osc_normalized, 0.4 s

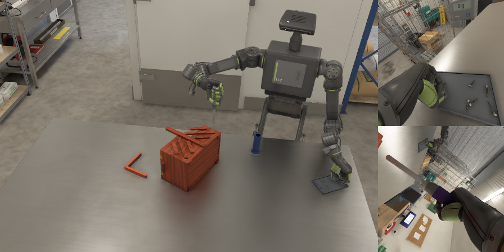R 626 -256 1167, 90 41 -13, -43 90 -10, 0, tips 35 64 103, 20 37 69, 5 35 69, -10 32 64, -21 38 54. L 496 351 758, 29 -4 -95, -30 -95 -5, 0, tips 18 -38 105, 19 -56 106, 6 -44 73, -10 -40 65, -21 -39 59. Base. Camera 1996 96 2090, -76 -27 -60, -34 94 1

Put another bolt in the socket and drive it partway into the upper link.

[0.000, 0.000, 0.000, 0.000, 0.000, 0.000, 1.00, 0.000, 0.000, 0.000, 0.000, 0.000, 0.000, 0.000, 0.000, 0.000, 0.000, 0.000, 0.000, 0.000, 0.000, 0.000, -0.002, -0.002, 0.002, 0.000, 0.000, 0.000, 1.00, 0.003, -0.012, -0.007, 0.002, 0.011, -0.007, 0.000, 0.001, -0.016, 0.000, 0.000, -0.015, 0.003, 0.000, -0.014, 0.000, 0.000, 0.000]
